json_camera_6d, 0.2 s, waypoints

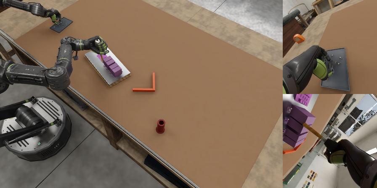R -185 -236 1229, 85 48 -21, 51 -67 54, 0, tips 36 64 103, 20 35 72, 6 34 72, -9 30 68, -20 29 66. L -604 -532 1639, 22 52 83, -16 85 -50, 0, tips 17 -36 106, 18 -58 108, 7 -43 74, -10 -40 66, -21 -39 60. Base. Camera 1863, 0 -54 -84
{"right": {"position": [-0.185, -0.236, 1.229], "rotation": [-0.120, 0.568, 0.814, 0.510, -0.668, 0.542], "gripper": 0.000, "thumb": [0.036, 0.064, 0.103], "index": [0.020, 0.035, 0.072], "middle": [0.006, 0.034, 0.072], "ring": [-0.009, 0.030, 0.068], "little": [-0.020, 0.029, 0.066]}, "left": {"position": [-0.604, -0.532, 1.639], "rotation": [0.963, 0.025, -0.267, -0.159, 0.853, -0.496], "gripper": 0.000, "thumb": [0.017, -0.036, 0.106], "index": [0.018, -0.058, 0.108], "middle": [0.007, -0.043, 0.074], "ring": [-0.010, -0.040, 0.066], "little": [-0.021, -0.039, 0.060]}, "base": [0.000, 0.000, 0.000]}

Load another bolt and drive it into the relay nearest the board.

{"right": {"position": [-0.185, -0.238, 1.226], "rotation": [-0.129, 0.562, 0.817, 0.503, -0.673, 0.542], "gripper": 0.000, "thumb": [0.034, 0.075, 0.096], "index": [0.021, 0.043, 0.055], "middle": [0.006, 0.041, 0.052], "ring": [-0.010, 0.040, 0.048], "little": [-0.022, 0.039, 0.049]}, "left": {"position": [-0.605, -0.532, 1.639], "rotation": [0.963, 0.023, -0.269, -0.159, 0.854, -0.495], "gripper": 0.000, "thumb": [0.017, -0.035, 0.107], "index": [0.018, -0.059, 0.108], "middle": [0.007, -0.044, 0.074], "ring": [-0.010, -0.040, 0.066], "little": [-0.021, -0.039, 0.060]}, "base": [0.000, 0.000, 0.001]}
